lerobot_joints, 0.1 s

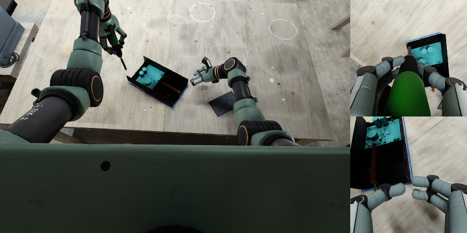R joints 24 -1 54 42 -62 25, 607 -89 93, 31 60 -74, 80 -59 -14, 9, tips 0 -14 129, 12 12 131, -12 12 131. L joints 48 2 55 0 -103 129, 644 259 257, -1 2 -100, 64 -77 -2, 20, tips 0 21 145, 12 -14 146, -12 -17 146. Torso joints 855. Base. Camera 112 1 830, 36 0 -93, 1 -100 0
{"right_j1.pos": 24.0, "right_j2.pos": -0.9, "right_j3.pos": 53.8, "right_j4.pos": 41.7, "right_j5.pos": -62.2, "right_j6.pos": 24.8, "right_grip.pos": 7, "right_thumb_x.pos": 0.0, "right_thumb_y.pos": -13.5, "right_thumb_z.pos": 129.2, "right_index_x.pos": 11.5, "right_index_y.pos": 12.3, "right_index_z.pos": 130.7, "right_middle_x.pos": -11.5, "right_middle_y.pos": 12.3, "right_middle_z.pos": 130.5, "left_j1.pos": 47.7, "left_j2.pos": 1.9, "left_j3.pos": 55.5, "left_j4.pos": 0.3, "left_j5.pos": -103.3, "left_j6.pos": 128.5, "left_grip.pos": 16, "left_thumb_x.pos": 0.0, "left_thumb_y.pos": 21.3, "left_thumb_z.pos": 144.7, "left_index_x.pos": 11.5, "left_index_y.pos": -14.2, "left_index_z.pos": 145.8, "left_middle_x.pos": -11.5, "left_middle_y.pos": -16.8, "left_middle_z.pos": 146.0, "t1.pos": 855.0, "forward.pos": 0.0, "left.pos": 0.0, "turn_left.pos": 0.0}

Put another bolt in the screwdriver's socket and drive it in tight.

{"right_j1.pos": 23.8, "right_j2.pos": -0.8, "right_j3.pos": 54.1, "right_j4.pos": 41.9, "right_j5.pos": -62.3, "right_j6.pos": 24.7, "right_grip.pos": 7, "right_thumb_x.pos": 0.0, "right_thumb_y.pos": -13.7, "right_thumb_z.pos": 129.3, "right_index_x.pos": 11.5, "right_index_y.pos": 12.4, "right_index_z.pos": 130.6, "right_middle_x.pos": -11.5, "right_middle_y.pos": 11.5, "right_middle_z.pos": 130.5, "left_j1.pos": 47.5, "left_j2.pos": 1.7, "left_j3.pos": 56.1, "left_j4.pos": 0.2, "left_j5.pos": -103.7, "left_j6.pos": 128.6, "left_grip.pos": 4, "left_thumb_x.pos": 0.0, "left_thumb_y.pos": -9.5, "left_thumb_z.pos": 129.4, "left_index_x.pos": 11.5, "left_index_y.pos": 9.6, "left_index_z.pos": 133.9, "left_middle_x.pos": -11.5, "left_middle_y.pos": 11.1, "left_middle_z.pos": 132.0, "t1.pos": 855.1, "forward.pos": -1.3, "left.pos": -4.0, "turn_left.pos": 0.0}
